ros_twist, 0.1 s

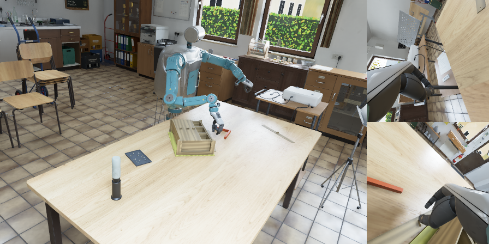R 495 -424 66, -16 2 -99, 86 -48 -15, 11, tips 15 29 124, 15 66 125, 6 44 74. L 544 279 181, -8 50 -86, -97 -25 -6, 0, tips 15 -43 123, 17 -50 124, 7 -45 63. Base. Camera 887 -2039 841, -33 85 -40, 91 40 10

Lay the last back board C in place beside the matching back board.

right_twist: {linear: {x: -0.045, y: 0.010, z: -0.018}, angular: {x: -0.32, y: -0.28, z: -1.07}}
right_gripper: {position: 0.011}
right_thumb: {thumb_x: 0.000, thumb_y: 0.000, thumb_z: 0.000}
right_index: {index_x: 0.000, index_y: 0.000, index_z: 0.000}
right_middle: {middle_x: 0.000, middle_y: 0.000, middle_z: 0.000}
left_twist: {linear: {x: 0.000, y: 0.000, z: 0.000}, angular: {x: 0.00, y: 0.00, z: 0.00}}
left_gripper: {position: 0.000}
left_thumb: {thumb_x: 0.000, thumb_y: 0.000, thumb_z: 0.000}
left_index: {index_x: 0.000, index_y: 0.000, index_z: 0.000}
left_middle: {middle_x: 0.000, middle_y: 0.000, middle_z: 0.000}
cmd_vel: {linear: {x: 0.000, y: 0.000}, angular: {z: 0.00}}
